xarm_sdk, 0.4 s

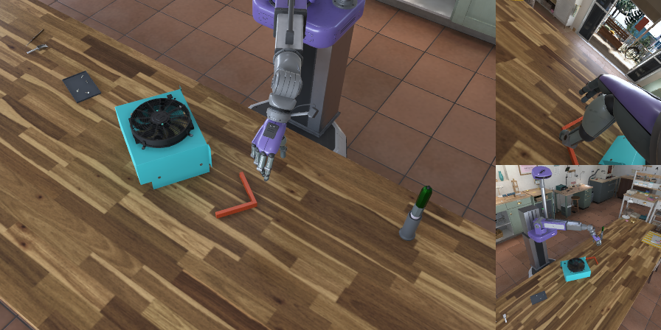R 699 374 212, -1 9 -100, 100 9 -1, 76, tips 17 0 122, 18 97 120, 3 85 124, -13 72 122, -25 60 103. Base. Camera 1494 859 1344, -51 -37 -77, -59 81 0
arm.set_servo_cartesian([698.6, 373.5, 212.2, -179.7, -5.0, 95.3])
arm.set_gripper_position(697)
arm.move_thumb(17.2, -0.1, 122.1)
arm.move_index(17.8, 97.5, 120.4)
arm.move_middle(3.1, 84.9, 123.5)
arm.move_ring(-13.0, 72.3, 121.8)
arm.move_little(-24.6, 60.0, 103.3)
base.move(0.0, 0.0, 0.0)

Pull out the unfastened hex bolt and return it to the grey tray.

arm.set_servo_cartesian([698.5, 373.2, 212.4, -179.7, -5.0, 95.3])
arm.set_gripper_position(850)
arm.move_thumb(14.8, -9.6, 122.2)
arm.move_index(20.8, 103.5, 119.4)
arm.move_middle(4.1, 104.9, 123.5)
arm.move_ring(-13.0, 105.3, 119.5)
arm.move_little(-28.1, 101.2, 98.6)
